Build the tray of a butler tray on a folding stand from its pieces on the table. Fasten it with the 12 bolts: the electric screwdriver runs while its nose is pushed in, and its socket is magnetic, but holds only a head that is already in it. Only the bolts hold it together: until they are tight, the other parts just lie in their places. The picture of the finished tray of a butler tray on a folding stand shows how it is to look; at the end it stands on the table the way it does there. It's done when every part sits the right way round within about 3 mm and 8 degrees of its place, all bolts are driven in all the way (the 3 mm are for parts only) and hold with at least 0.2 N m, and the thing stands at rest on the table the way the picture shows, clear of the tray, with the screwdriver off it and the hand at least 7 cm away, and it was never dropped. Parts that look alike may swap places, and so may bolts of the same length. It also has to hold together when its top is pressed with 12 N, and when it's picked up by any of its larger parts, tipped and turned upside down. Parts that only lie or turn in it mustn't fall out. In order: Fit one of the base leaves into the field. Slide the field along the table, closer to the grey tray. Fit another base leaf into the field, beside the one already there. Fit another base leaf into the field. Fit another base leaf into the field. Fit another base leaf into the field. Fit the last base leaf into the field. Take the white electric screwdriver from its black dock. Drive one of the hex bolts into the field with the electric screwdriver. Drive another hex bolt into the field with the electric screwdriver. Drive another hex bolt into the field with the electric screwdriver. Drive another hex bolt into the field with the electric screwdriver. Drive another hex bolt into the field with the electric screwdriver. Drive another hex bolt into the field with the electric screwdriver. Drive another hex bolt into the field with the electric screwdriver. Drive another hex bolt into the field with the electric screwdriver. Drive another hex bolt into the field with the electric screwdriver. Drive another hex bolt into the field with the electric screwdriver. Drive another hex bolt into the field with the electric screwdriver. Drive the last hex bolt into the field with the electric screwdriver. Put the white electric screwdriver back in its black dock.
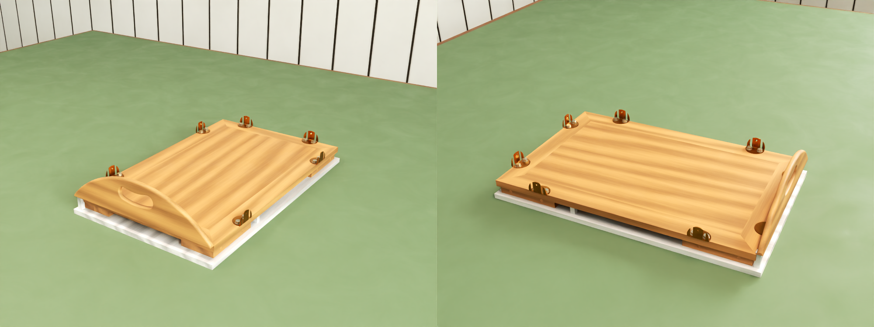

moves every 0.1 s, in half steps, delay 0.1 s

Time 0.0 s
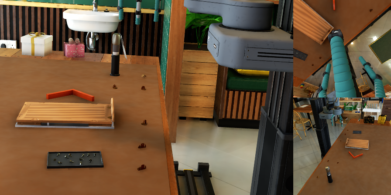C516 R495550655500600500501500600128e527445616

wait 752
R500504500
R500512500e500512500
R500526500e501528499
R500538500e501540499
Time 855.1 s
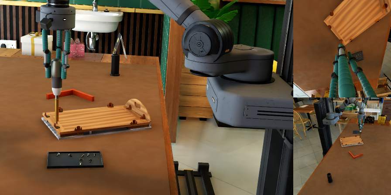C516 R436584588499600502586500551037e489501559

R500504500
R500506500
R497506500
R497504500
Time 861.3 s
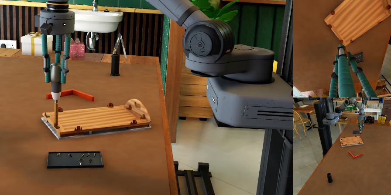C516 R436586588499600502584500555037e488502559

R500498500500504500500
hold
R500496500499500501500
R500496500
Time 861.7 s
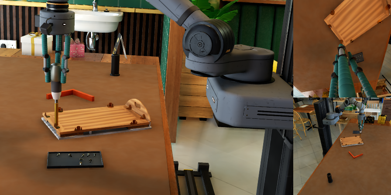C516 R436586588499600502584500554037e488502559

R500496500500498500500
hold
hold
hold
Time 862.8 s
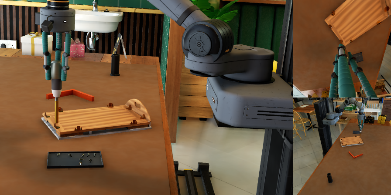C516 R436584589498600502583500555037e488501560

R501476507
R500480506
hold
R501496501
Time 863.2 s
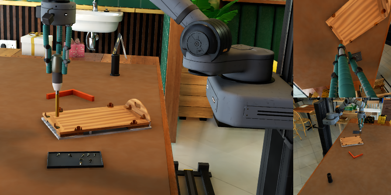C516 R436580590498600502583500555037e489499561

hold
hold
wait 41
R502496490500502500500
R505494476
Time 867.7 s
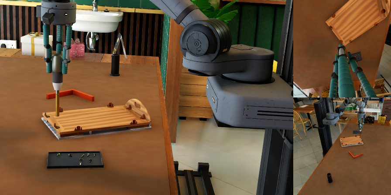C516 R436580590498600502583500555037e489499561

R510492455500504500500
R516490438500508500500
R521492420500510500500
R526496407500512500500
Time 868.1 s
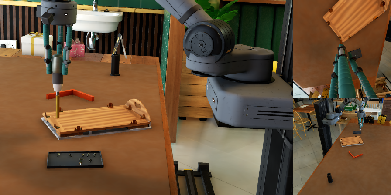C516 R438579582498600501585501552037e492497554

R524502403501512499500e532492434
R520508404501512499500
R517516413499510499500
R515522425499508499500
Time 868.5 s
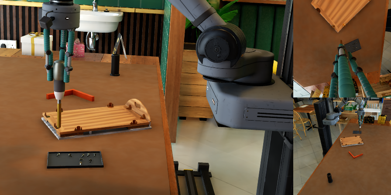C516 R443579561498600502590501544037e499494540

R513522447499506499500
R510516464500504500500
R505508482
R503502494
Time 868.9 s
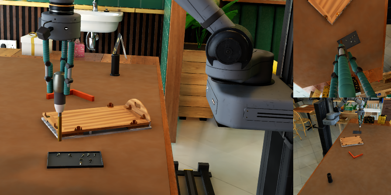C516 R446584549498600502592501540037e502494533

hold
hold
hold
hold
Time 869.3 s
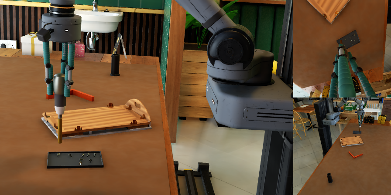C516 R446585548498600502592501540037e502494533

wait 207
R500502497
R500510494
R500520489
R499526487
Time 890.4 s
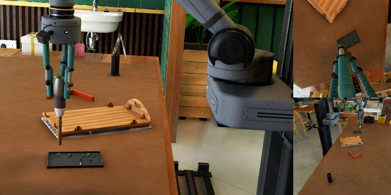C516 R446586547499600502592500539037e502495533

R499522490
R500518494
R500510497500502500500
R499506496500504500500
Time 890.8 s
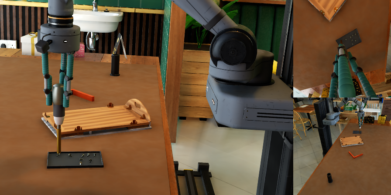C516 R446591545499600502592500539037e501497532

R498502486500510500500
R501502475499518501500
R498502466499524501500
R497502462500528500500
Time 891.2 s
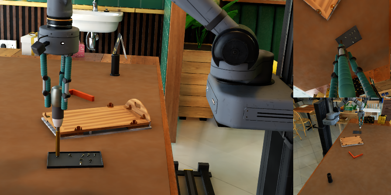C516 R445592542498600502595501530037e501497530

R496504460499530499500
R496504457499530499500
R498502460497528500500
R498500463499522501500
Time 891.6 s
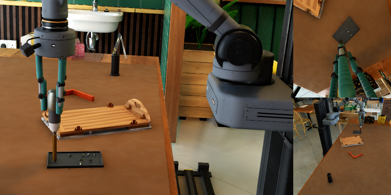C516 R445592533500600503600500508037e501499526

R497500473499516501500
R495500483
R495500491
R496498496
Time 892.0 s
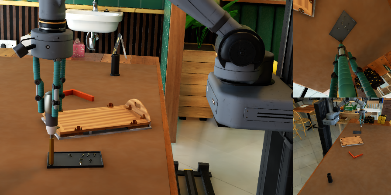C516 R444592528499600503600501498037e501499522

hold
R500498500500502500500
R500494500
R500488503499500501500
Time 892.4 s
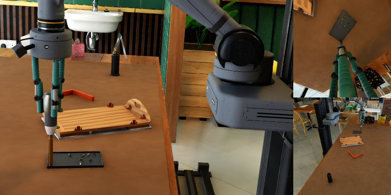C516 R444592528499600503600501497037e500499522

R505484509496498504500
R512484516491500505500
R523492525484500509500
R527500535478498515500
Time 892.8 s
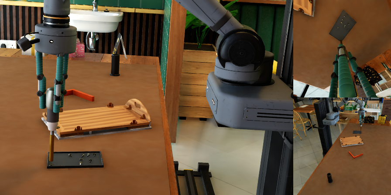C516 R445589530496600498600504498037e503497524

R528504542474498519500
R527506543474498519500
R528510542473498518500e537502553
R531514539473498518500
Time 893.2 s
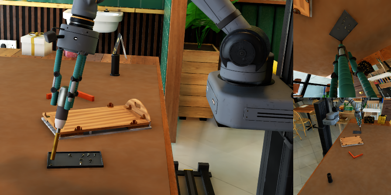C516 R451591539482596478598518497037e513493534

R533518538474498519500
R531520539474498519500
R528524539474498519500
R527526538474498519500
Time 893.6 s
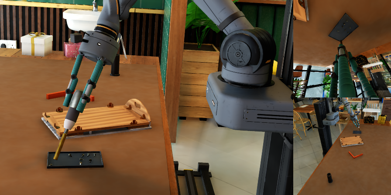C516 R458595547469586459595531493037e519496547

R526528536472498520500
R524530535472498520500e496544586
R523532533474498522500
R522536529475498520500e492558587
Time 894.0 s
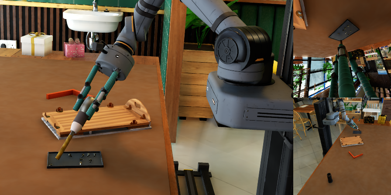C516 R463601555457569442589544487037e520505564

R520536525475500520500
R513534523477500519500e496572578
R511528517483498514500
R507520510488500508500
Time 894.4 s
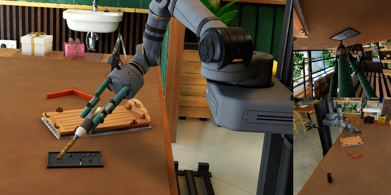C516 R467610560448551431582553478037e519520582

R504510504496500504500
hold
hold
hold
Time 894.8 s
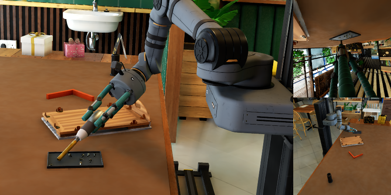C516 R468612561447547429580555477037e518525587

R501498499499500501500
hold
hold
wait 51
R499500496
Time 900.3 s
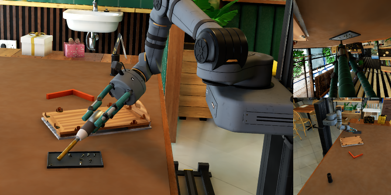C516 R468611561447547429580555476037e519525587

R498504489499504501500
R498504483497506500500
R496502481499506499500
R495502486500504500500
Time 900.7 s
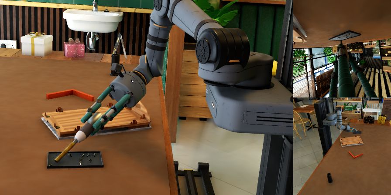C516 R467612558445546430579555473037e519526586

R496504493
R499504499
R500502500
hold
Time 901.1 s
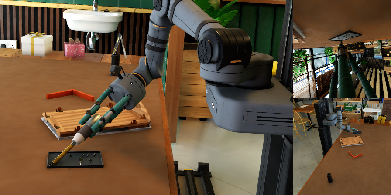C516 R466613557444546431579555472037e519526585

hold
R500500500
R500500500501500499500
hold
hold
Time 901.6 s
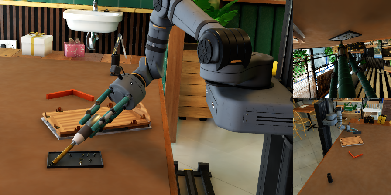C516 R466613557444546431579555472037e519526585

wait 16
R499500499
R496500496
R495500494
R497500494
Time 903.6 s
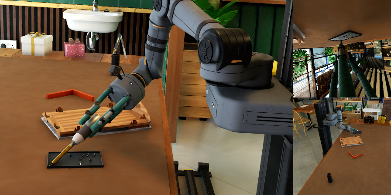C516 R466613556444546431579555472037e518526585

R497500494
R497500494500502497500
R497500497495506491500
R497500500489508486500
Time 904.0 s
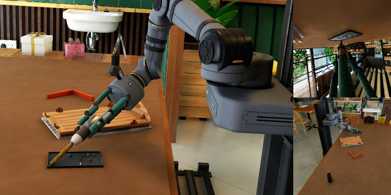C516 R465613555444546431579554471037e518526584

R499500501489510483500
R499500501492508486500
R500500500501502499500
R500500500510494510500
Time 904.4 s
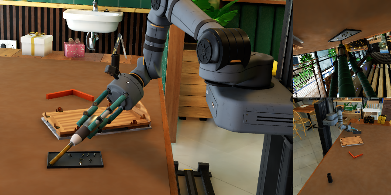C516 R465613555444546431582543463037e517525585

R500500500515490516500
R500502500516488517500
R501502501515488519500
R501500501514490515500e497498506
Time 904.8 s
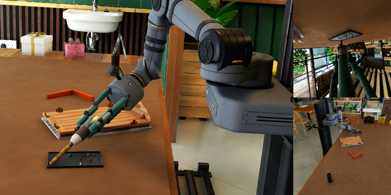C516 R465613555444546431578557474037e518526584

R501500501504498502500
R500500503495504491500
R503496503495504491500
R505492506
